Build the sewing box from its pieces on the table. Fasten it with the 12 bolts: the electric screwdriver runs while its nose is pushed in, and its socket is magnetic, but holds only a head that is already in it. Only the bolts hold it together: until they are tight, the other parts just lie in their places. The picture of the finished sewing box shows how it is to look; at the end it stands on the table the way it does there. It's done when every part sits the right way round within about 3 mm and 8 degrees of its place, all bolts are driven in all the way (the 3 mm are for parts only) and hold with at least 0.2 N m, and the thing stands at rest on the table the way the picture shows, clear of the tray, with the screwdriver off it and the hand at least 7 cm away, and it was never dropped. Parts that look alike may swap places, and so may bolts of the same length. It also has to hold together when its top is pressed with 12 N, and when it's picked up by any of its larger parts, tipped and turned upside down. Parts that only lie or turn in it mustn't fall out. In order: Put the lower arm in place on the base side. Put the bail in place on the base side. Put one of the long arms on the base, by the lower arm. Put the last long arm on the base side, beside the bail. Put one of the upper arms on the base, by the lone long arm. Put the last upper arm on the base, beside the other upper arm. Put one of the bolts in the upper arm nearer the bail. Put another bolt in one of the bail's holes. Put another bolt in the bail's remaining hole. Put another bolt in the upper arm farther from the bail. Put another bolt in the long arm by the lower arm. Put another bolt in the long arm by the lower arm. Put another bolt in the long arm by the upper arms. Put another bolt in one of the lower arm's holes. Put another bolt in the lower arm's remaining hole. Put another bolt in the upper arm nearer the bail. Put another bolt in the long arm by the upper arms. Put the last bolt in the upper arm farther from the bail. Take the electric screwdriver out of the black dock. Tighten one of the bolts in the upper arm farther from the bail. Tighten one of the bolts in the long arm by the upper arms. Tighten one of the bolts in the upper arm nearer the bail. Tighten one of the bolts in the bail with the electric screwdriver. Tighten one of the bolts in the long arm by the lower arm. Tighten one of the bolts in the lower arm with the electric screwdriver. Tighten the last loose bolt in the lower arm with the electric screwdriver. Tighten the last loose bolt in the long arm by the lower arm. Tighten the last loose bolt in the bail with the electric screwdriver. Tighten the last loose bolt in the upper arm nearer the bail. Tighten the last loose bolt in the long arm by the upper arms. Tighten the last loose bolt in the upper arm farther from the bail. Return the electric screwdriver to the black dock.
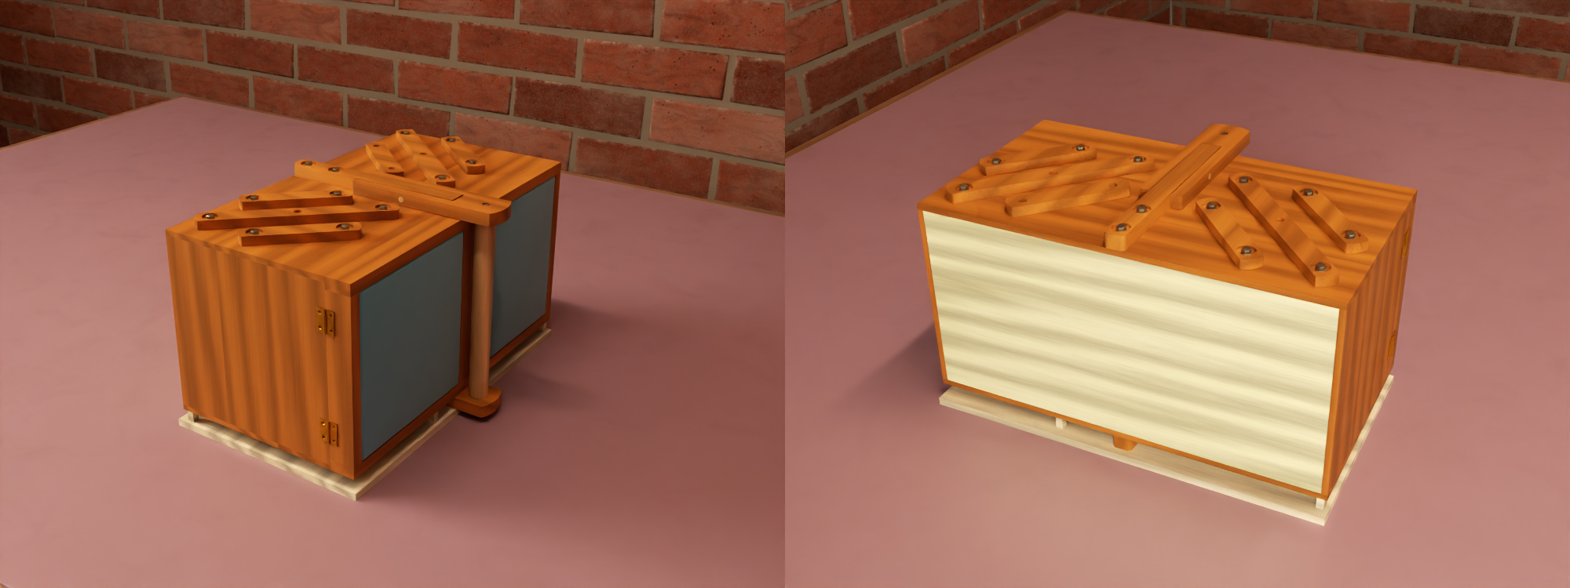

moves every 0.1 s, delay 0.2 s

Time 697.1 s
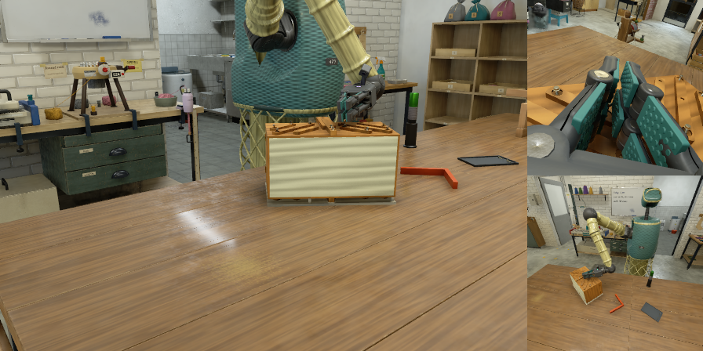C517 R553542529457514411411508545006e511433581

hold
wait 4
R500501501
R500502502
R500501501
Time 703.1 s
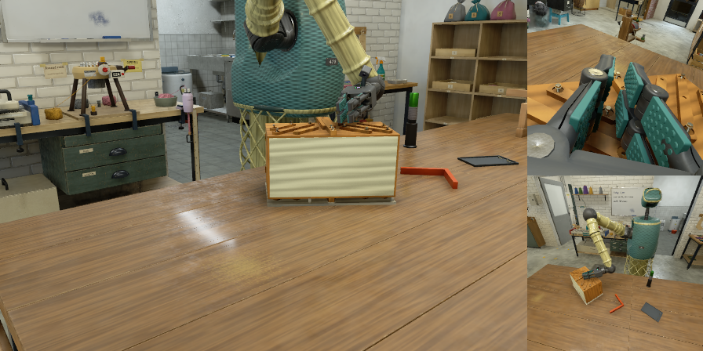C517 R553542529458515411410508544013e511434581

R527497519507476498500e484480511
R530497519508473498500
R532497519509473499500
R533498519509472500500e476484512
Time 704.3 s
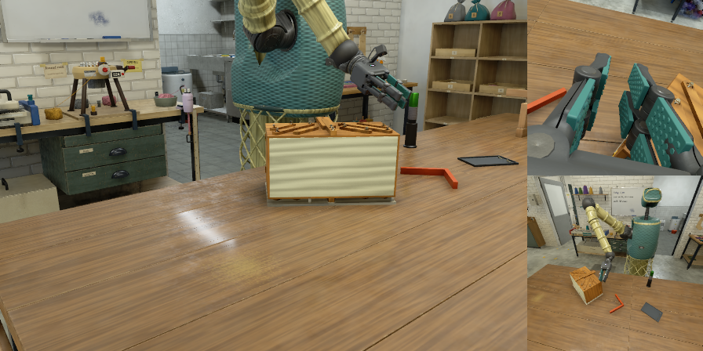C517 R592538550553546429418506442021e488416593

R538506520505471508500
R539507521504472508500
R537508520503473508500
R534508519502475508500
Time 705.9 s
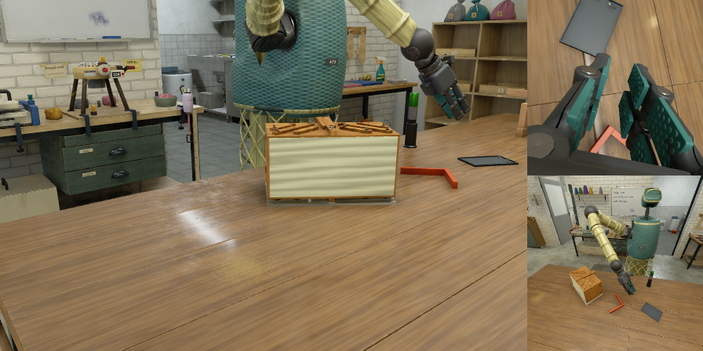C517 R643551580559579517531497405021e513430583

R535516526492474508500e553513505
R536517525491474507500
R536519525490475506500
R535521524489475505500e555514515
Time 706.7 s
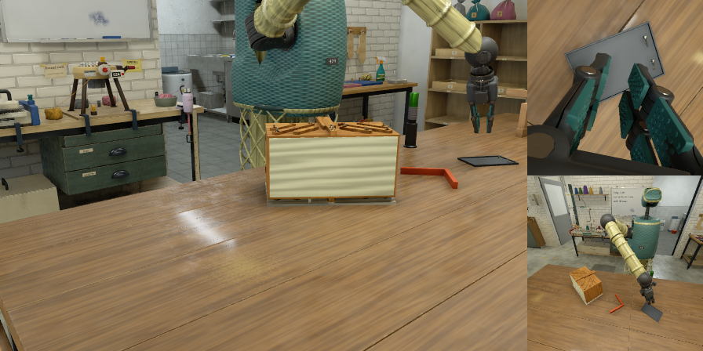C517 R673566601523594524589489456021e559441591

R528522523486475500500e542511525
R527521521487477499500
R522520518489481499500
R517521514491485499500
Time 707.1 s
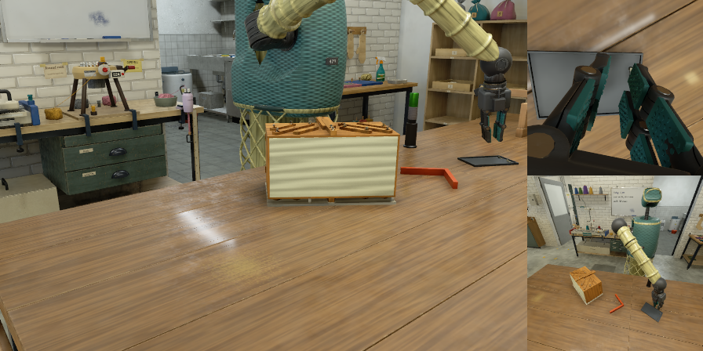C517 R686576611514598512599486495021e579447601

R510519509495491499500
R504516504498497499500
R500511501
R499507501
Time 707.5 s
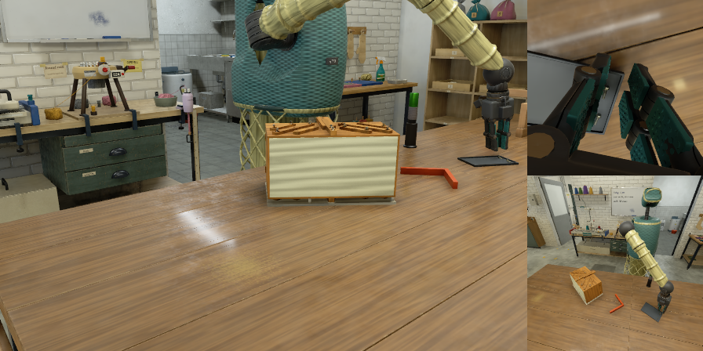C517 R692585616513599505598486515021e591451609

R499503500
hold
hold
hold
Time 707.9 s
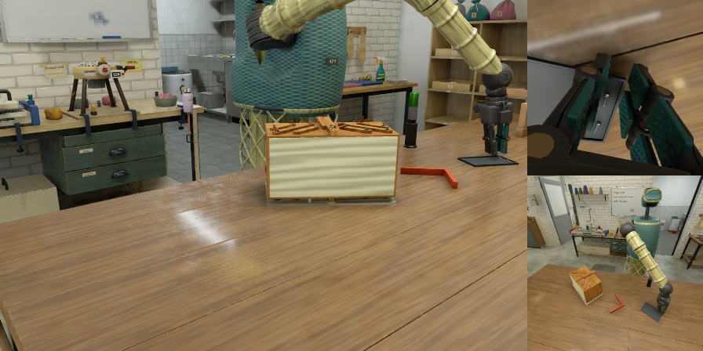C517 R692588616514599504598485515021e592453609

hold
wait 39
R500500501500500500490
R500501500
R499503500
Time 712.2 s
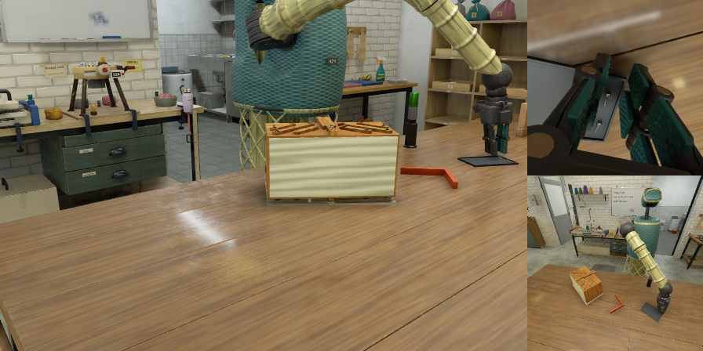C517 R692587616514599504598485515021e592453609

R499505499e499505497
R499506500
R500505500
R500505500
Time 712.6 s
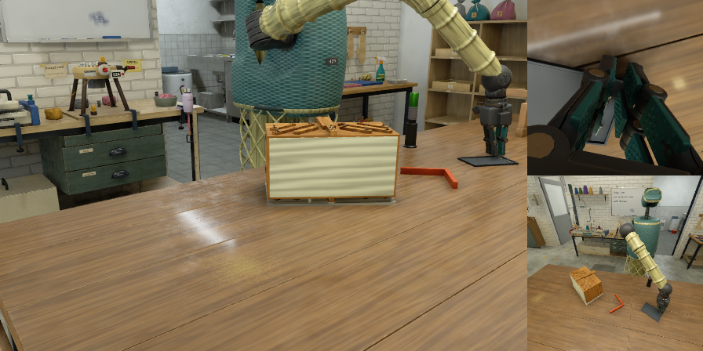C517 R692589616514599504598485515011e592454609

hold
hold
hold
hold
hold
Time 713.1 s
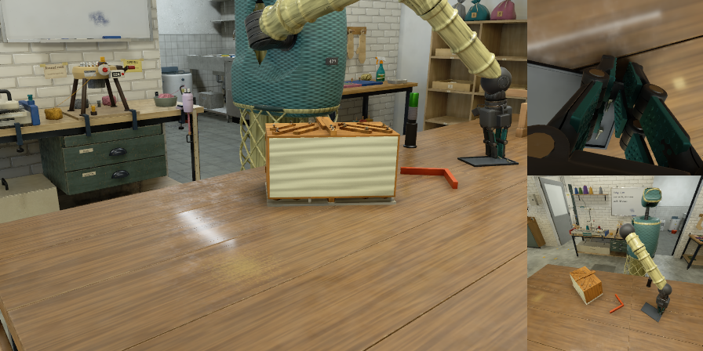C517 R692590616514599504598485515011e592455609

R500501500500500500495
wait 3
R499501500
R497501499
R494500498
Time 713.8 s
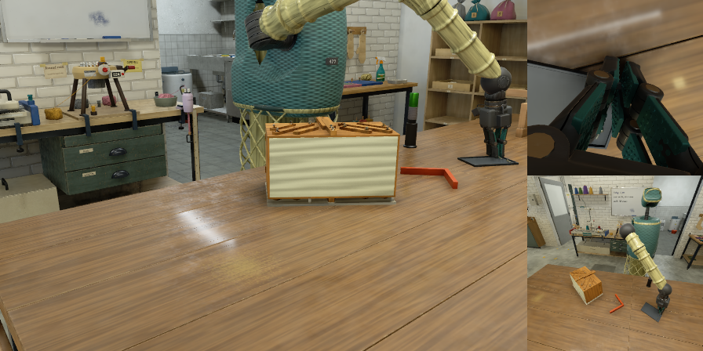C517 R692590616514599504598485515006e592455609

R493500499
R494500499500500500506
hold
R499500500
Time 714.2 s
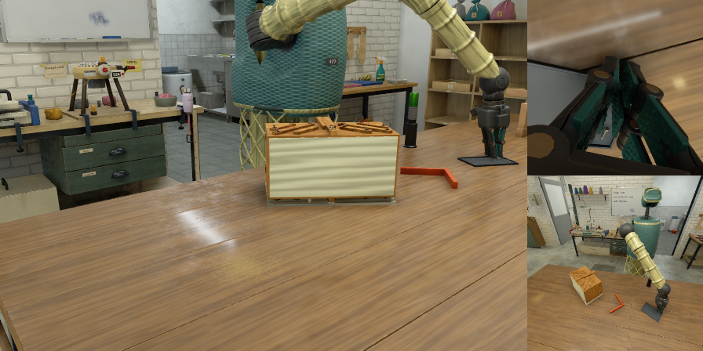C517 R690590616514599504598485515006e591454608

hold
hold
hold
hold
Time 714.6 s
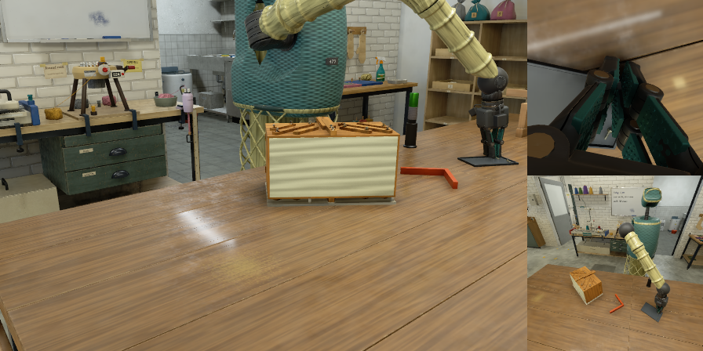C517 R689590616514599504598485515006e591453608

hold
R500499500500500500509
R500497500
R499497500
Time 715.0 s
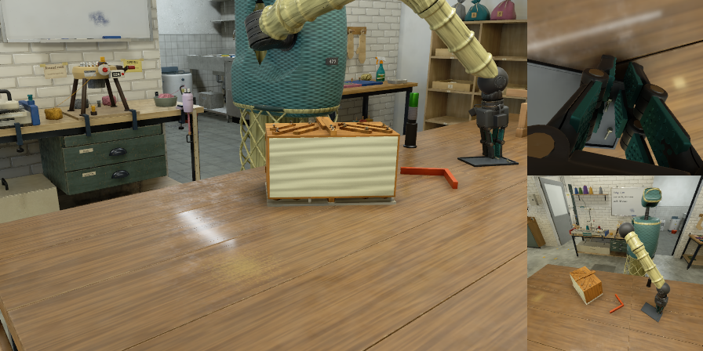C517 R689590616515599504598485515016e591453608

hold
hold
hold
hold
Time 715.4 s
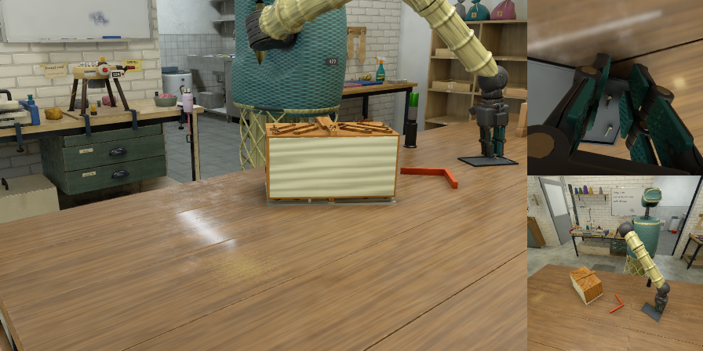C517 R689589616514599504598485515021e591452608

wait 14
R500499501500500501494
R501500502499499505500
R501502503498498509493
R501503503498497510500
R501503502499498508500
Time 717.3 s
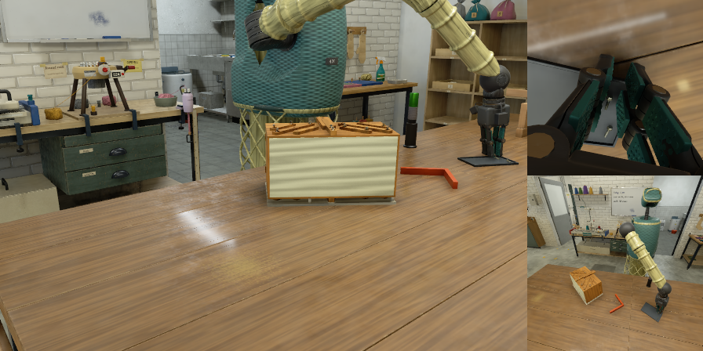C517 R689589616510599503598490516012e592453609

R501503501499499505500e506509502
R500504500
R500504500
hold
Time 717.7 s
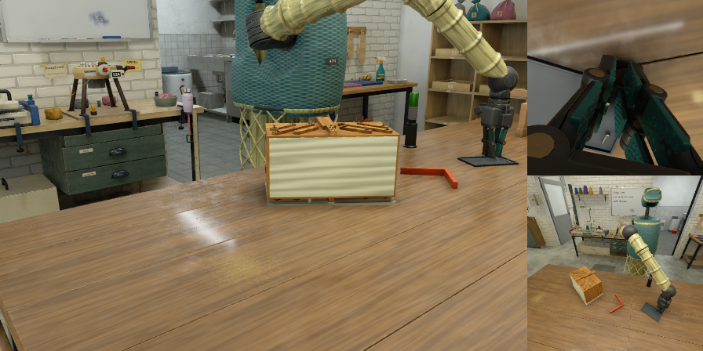C517 R689591617500600502598500519011e596457612

hold
R500500500
hold
hold
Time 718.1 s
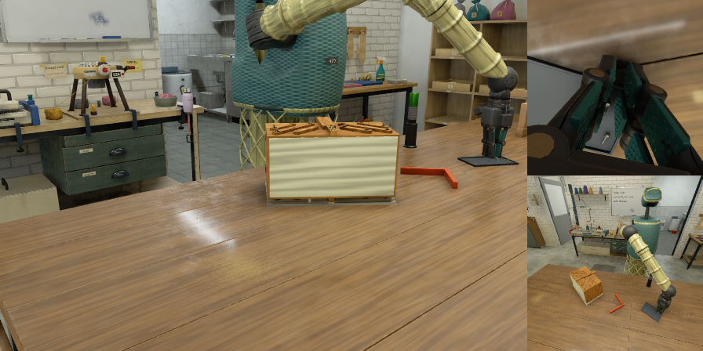C517 R689591617500600501598500519011e597457612

hold
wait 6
R500500500500500500494
R500500500500500500494
hold
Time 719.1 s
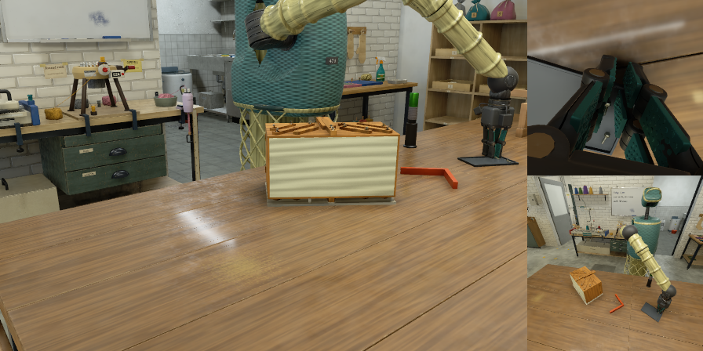C517 R689591617500600502598500519011e596457612

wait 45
R499499500
R498489500501501500500
R497478498502503500500
R491475493504510500500
R484479488506518501500
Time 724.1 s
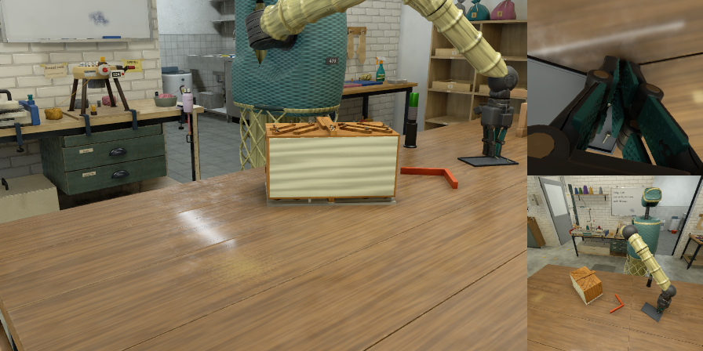C517 R689589617499600502598500518006e596456612

R479482484509523500500e472489478
R475482482510526500500
R473480480510527499500e461488473
R473480479510527498500
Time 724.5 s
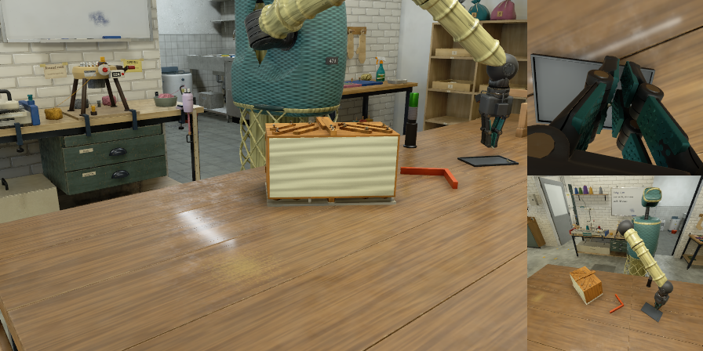C517 R683580612501599510600500495006e587449606

R473480478510526496500
R473480478510526496500
R471481478509527495500
R470482478508527494500e450484482
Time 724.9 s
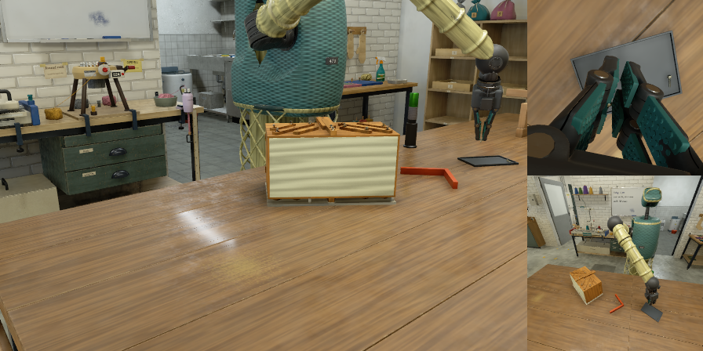C517 R672571604511597522590500457006e570442596

R469483478507526494500
R468484477507526493500
R467485475506527492500
R466486475505527492500e450485493
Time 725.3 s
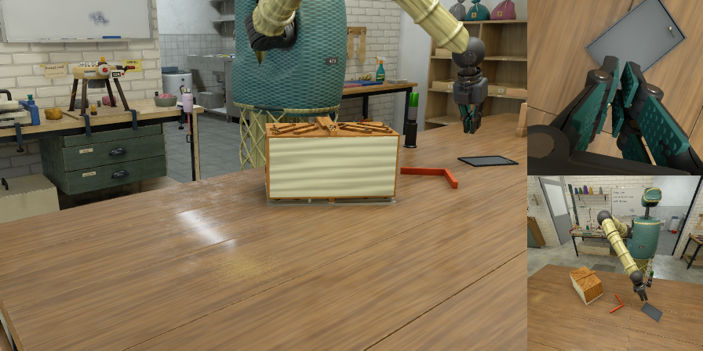C517 R659564594529592526566500425006e549435589

R465486476504526492500
R464487477503526491500
R465486478502526491500
R466486479501525491500
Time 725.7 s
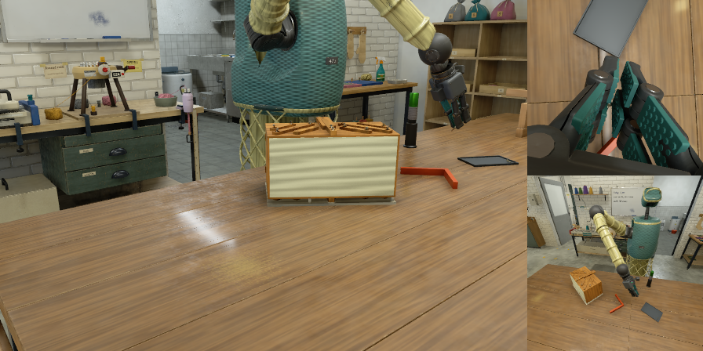C517 R644557583549586517531501405006e528427586

R471488482500521493500
R477492486499516495500
R485495490499512496500
R489495493499509497500
